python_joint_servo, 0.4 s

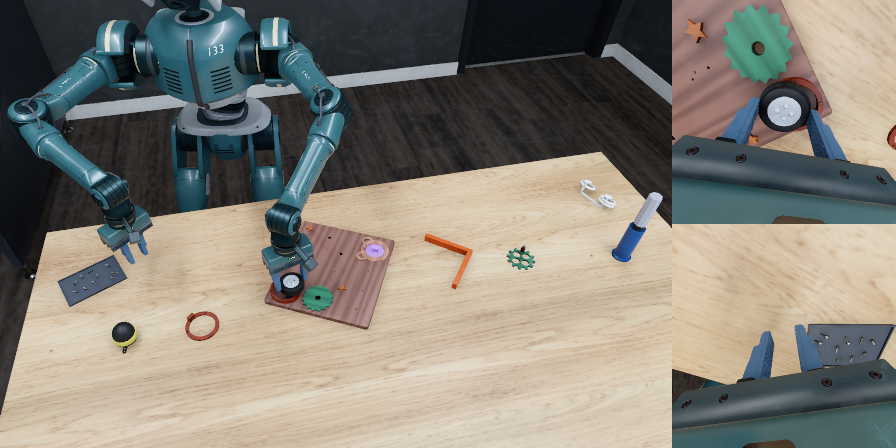R joints 88 28 -100 80 -90 79 3, 526 -134 80, 0 0 -100, 76 -65 0, 28. L joints 92 28 -118 58 -73 68 -126, 593 249 51, 0 0 -100, 46 -89 0, 59. Torso joints 348. Base. Camera 1377 351 1044, -70 1 -72, 2 100 -1
right.servo_j([1.529, 0.484, -1.750, 1.401, -1.571, 1.372, 0.060])
right.gripper.move(0.028)
left.servo_j([1.610, 0.480, -2.065, 1.007, -1.272, 1.195, -2.196])
left.gripper.move(0.059)
torso.move(0.348)
base.move(0.000, 0.000, 0.000)

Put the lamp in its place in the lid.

left.servo_j([1.611, 0.471, -2.070, 1.014, -1.274, 1.182, -2.083])
left.gripper.move(0.049)
